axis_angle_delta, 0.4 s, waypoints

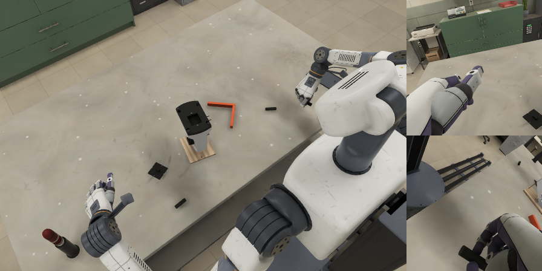R 458 -436 49, 1 -2 -100, -21 98 -2, 3, tips 18 33 106, 18 58 108, 6 44 64, -10 42 58, -22 41 52. L 447 452 273, 25 -42 -87, -96 -20 -18, 0, tips 64 -95 80, 23 -81 105, 5 -84 111, -13 -79 106, -32 -69 91. Base. Camera -70 442 1165, 49 -30 -81, -59 -80 -6

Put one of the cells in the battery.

right position: 3.8 14.2 9.1; rotation: -0.10 -0.17 -0.98 13.6; gripper: 0.0; thumb: 0.0 0.3 -0.2; index: 0.1 -0.3 -0.1; middle: 0.0 0.0 0.0; ring: 0.0 -0.1 0.1; little: 0.0 0.0 0.0
left thumb: 0.1 0.1 0.0; index: 0.0 0.0 0.0; middle: 0.0 0.0 0.0; ring: -0.1 0.0 0.0; little: 0.0 0.0 0.0
base: 0.0 0.0 0.0
